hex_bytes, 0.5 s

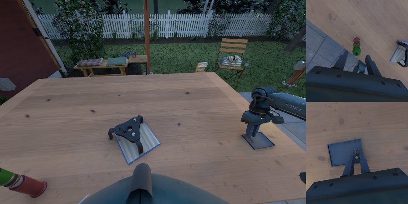R 485 474 299, 7 94 -34, -98 -1 -22, 18. L -422 265 94, 0 100 0, 83 0 55, 52. Base. Head -5 41. Camera 503, 0 66 75, 100 0 0

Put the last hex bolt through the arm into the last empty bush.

7E57CF839800800800D69800800800800800800862800800800800800
